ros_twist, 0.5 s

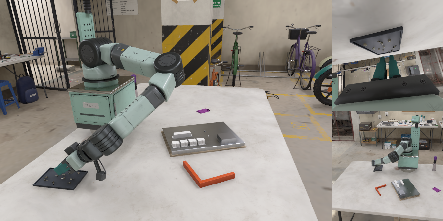R 33 -401 810, -82 -2 -57, 3 -100 0, 12. Camera 550 -932 1271, -25 89 -37, 97 26 -2

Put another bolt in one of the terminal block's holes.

twist: {linear: {x: 0.000, y: 0.003, z: -0.009}, angular: {x: 0.00, y: 0.00, z: 0.00}}
gripper: {position: 0.012}
